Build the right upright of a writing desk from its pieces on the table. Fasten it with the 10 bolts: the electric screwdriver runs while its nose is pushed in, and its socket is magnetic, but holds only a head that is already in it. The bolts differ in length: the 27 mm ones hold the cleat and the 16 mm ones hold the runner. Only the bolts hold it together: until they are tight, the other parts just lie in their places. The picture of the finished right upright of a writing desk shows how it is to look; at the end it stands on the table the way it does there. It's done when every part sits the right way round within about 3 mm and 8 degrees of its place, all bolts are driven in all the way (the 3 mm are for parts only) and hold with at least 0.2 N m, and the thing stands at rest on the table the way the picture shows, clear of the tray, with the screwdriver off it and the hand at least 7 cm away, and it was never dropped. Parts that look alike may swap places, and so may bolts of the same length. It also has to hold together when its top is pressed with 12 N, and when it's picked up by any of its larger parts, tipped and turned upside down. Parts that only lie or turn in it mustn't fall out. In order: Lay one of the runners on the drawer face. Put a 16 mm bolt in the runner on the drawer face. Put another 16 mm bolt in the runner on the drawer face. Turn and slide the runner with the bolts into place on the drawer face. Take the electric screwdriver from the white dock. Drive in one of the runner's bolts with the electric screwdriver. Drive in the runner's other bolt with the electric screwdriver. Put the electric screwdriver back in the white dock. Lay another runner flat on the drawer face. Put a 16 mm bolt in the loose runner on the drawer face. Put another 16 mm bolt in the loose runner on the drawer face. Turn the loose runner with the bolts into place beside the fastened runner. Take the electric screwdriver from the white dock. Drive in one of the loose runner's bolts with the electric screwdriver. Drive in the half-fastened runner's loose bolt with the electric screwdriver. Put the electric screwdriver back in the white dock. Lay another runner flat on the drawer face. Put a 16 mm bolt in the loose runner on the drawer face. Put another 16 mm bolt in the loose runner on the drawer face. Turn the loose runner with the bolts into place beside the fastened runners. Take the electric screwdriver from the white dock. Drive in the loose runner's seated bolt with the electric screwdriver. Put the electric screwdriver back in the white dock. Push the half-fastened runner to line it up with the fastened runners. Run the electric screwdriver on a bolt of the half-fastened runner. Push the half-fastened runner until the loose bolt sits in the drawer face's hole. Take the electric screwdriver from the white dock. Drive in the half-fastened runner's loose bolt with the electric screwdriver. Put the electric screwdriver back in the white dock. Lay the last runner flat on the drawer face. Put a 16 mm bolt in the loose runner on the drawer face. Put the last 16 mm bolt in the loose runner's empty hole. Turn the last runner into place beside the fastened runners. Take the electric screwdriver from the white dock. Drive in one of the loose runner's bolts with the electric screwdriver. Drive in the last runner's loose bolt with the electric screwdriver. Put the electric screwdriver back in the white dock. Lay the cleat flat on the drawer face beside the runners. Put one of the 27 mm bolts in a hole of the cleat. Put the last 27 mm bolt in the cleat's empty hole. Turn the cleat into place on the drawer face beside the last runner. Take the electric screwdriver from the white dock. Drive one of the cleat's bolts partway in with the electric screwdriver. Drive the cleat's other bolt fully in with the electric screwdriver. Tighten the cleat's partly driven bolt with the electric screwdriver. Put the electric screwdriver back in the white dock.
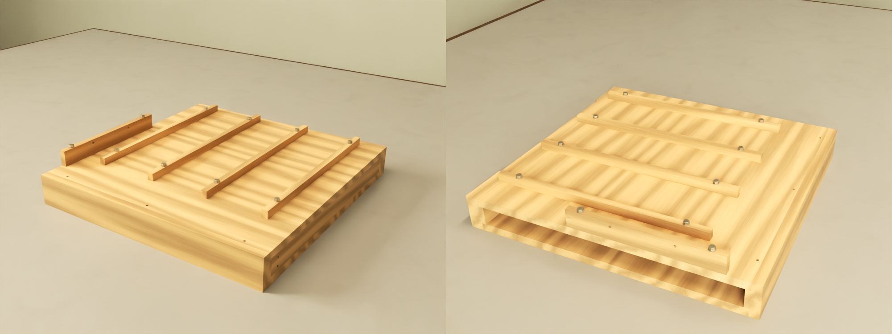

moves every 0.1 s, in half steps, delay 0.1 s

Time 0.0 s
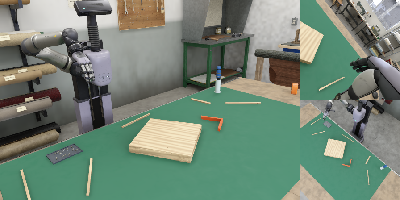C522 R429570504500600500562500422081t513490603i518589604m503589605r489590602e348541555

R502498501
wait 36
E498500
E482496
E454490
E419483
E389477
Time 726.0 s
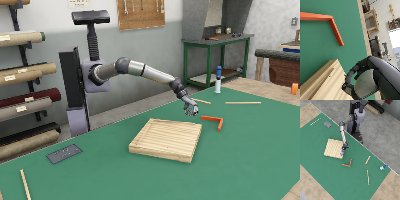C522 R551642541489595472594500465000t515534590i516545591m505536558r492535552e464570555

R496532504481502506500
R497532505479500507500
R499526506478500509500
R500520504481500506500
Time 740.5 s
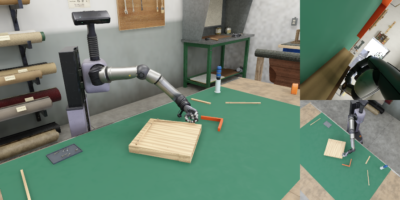C522 R551651542466525410594502465000t515534590i516545591m505536558r492535552e486589590

hold
hold
hold
hold
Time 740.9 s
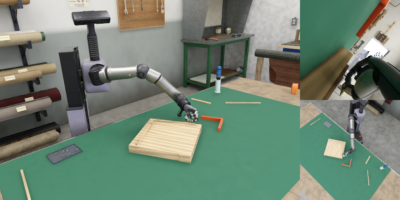C522 R551650542466525410594502465000t515534590i516545591m505536558r492535552e486588589

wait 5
Ri500499499
hold
hold
hold
hold
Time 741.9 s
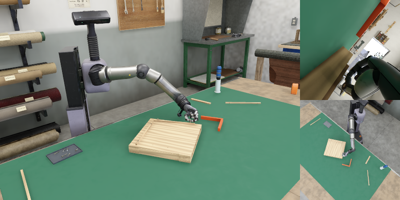C522 R551650542466525410594502465000t515534590i516545591m505536558r492535552e486588589

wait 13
R497504501
R497506501
hold
hold
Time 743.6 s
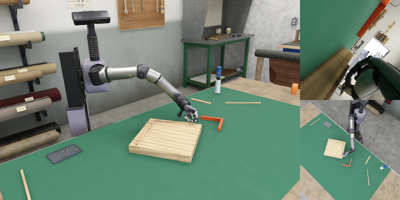C522 R551651542465525410594502465000t515534590i516545591m505536558r492535552e486588590

hold
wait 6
Rt500501500
hold
hold
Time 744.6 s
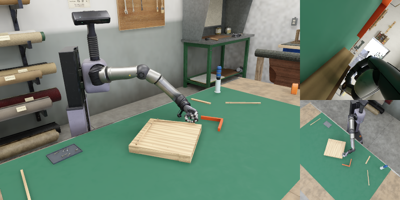C522 R551651542466525410594502465000t515535590i516545591m505536558r492535552e486589590

hold
Rt500499500i500501500
Rt500498500i500502500
Rt500496500i500504500
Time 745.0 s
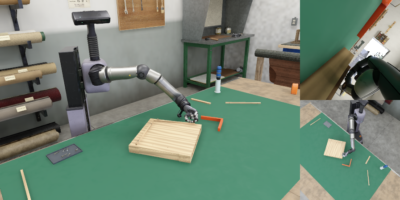C522 R551651542466525410594502465000t515534591i516545591m505536558r492535552e486589590

Rt500495500i499505500m500500501r500500501
Rm500500502r500499502
Rt500497500m500500503r500499503
Ri500501501m500500503
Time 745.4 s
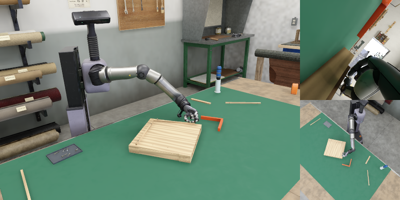C522 R551651542466525410594502465001t515530591i515550591m505536560r492534553e486589590

hold
Rr500500501
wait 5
R501492507504500497500
R504484515512500495500
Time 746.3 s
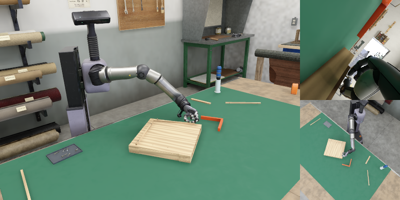C522 R551651542466525410594502465003t515528591i515551592m505536562r492534555e486589590

R505478516523500489500
R502476510537502485500
R500474500547502481500
R496474494554502478500
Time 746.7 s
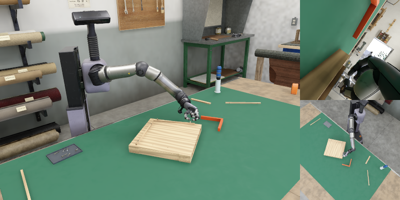C522 R552649544467539414594501465003t515528591i515551592m505536562r492534555e485584588

R496474489554500478500
R495476488548500480500
R496480491539500484500
hold
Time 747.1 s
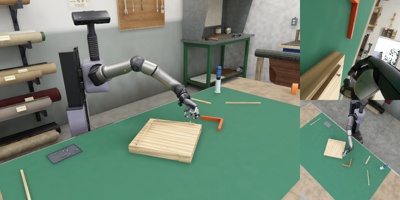C522 R551646542473564428594501465003t515528591i515551592m505536562r492534555e480574578

hold
hold
R499498502
hold
hold
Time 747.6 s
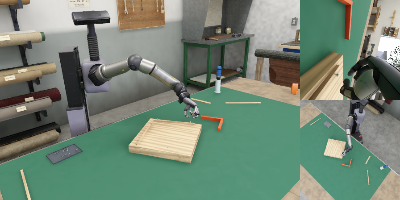C522 R551645542474570434594501465003t515528591i515551592m505536562r492534555e478571574

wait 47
Rt500498503i499503504m500500503
Rt500488511i499514512m499503517
Rt500475514i500528513m499520535
Rt499468509i504532507m499540537
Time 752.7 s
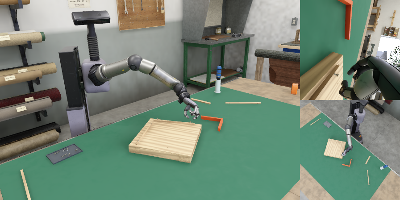C522 R551645542474570434594501465014t515522598i514560601m504537572r492534555e478571575

Rt499473502i505521501m501550525
Rt498484499i505509499m501532509
Rt499492499i503504499m501519501
hold
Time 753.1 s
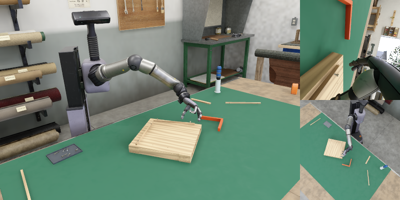C522 R551645542474570434594501465081t513491604i519587605m505584605r492534555e478571575

hold
Ri500501500
R495496502503508495500t500502500i500497501m500499500e497502492
R485494504505522485500t500510503i500492503m500494501r500500499
R477494506511538474500t500520504i499486502m500488501r500500497
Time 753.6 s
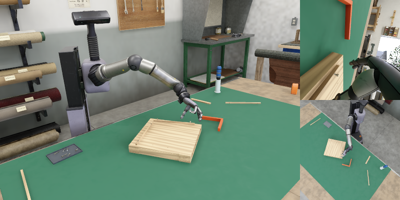C522 R551645542474571434593500464081t513490603i520588604m505590605r492534555e478571574

R469492509513550466500t500529503i499483501m500484500
R466492510514558464500t500520502i499489501m500489500
R466492510514560462500t501519498i500490499m500490499r500500498
R466492510514560462500t501508497i500494499m500495499r500500498
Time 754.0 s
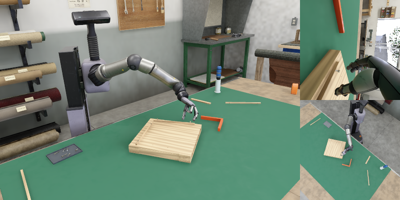C522 R547645543472579445581490443045t513515607i519571607m505574606r492534553e477570574

R466492510515560461500t501512495i500490497m500490498r500500498e492494489
R464492509514560462500m500490498
R462492510514560462500t500498499i500499499m500495499r500500501
R462492510514562462500t499488501i501503501m500500501r500500504
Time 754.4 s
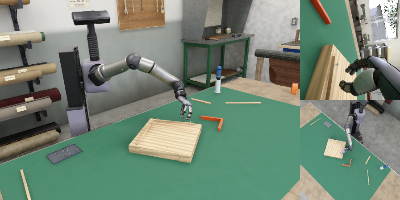C522 R542644545474589461555481419021t514529603i519561604m505564604r492534550e476569573

R462492510515562461500t499485502i501505501m500503502r500500505
R460494509515560461500t499493501i501499501m500498502
R460494509514560462500e480490474
R460496509514560462500t500505500i500495500m500495500
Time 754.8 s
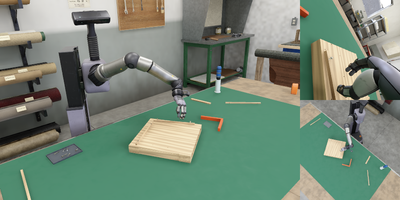C522 R537644547483596477521480404035t513517605i520564605m505564605r492534555e474567571

R460498509514562462500t500503500i500498500m500499500
R464506509514556464500t500510498i499495499m500496498r500500499
R470516507510546471500t501518495i499491498m500491497r500500497
R479520507507532481500t502526490i498487496m500487495
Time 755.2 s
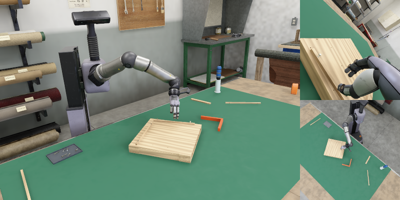C522 R532644548498599488486488402026t513521604i520559605m505560605r492534555e470565566

Rt502522491i499488496m500488496
R494506504503508495500t501512495i499493498m500493498r500500498
Rt498481507i501507503m500507504r500500503
hold
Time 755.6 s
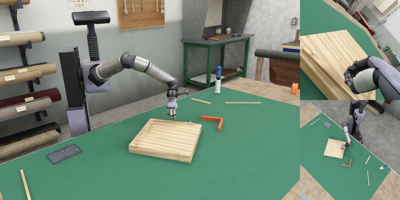C522 R529647549505599491472492404000t514543597i519549603m505547601r492534552e470565565

hold
Rt500492502
hold
hold
